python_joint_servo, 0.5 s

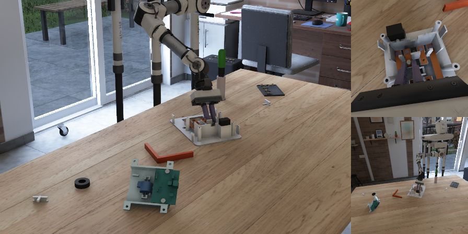R joints 96 91 -116 93 56 -35 49, 668 -488 38, 51 -34 -79, -50 -86 5, 13. Torso joints 665. Base. Camera 1671 -1985 779, -57 73 -37, 79 62 0
arm.servo_j([1.671, 1.588, -2.033, 1.625, 0.976, -0.607, 0.862])
arm.gripper.move(0.013)
torso.move(0.665)
base.move(0.000, 0.000, 0.000)

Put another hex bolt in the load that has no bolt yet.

arm.gripper.move(0.028)
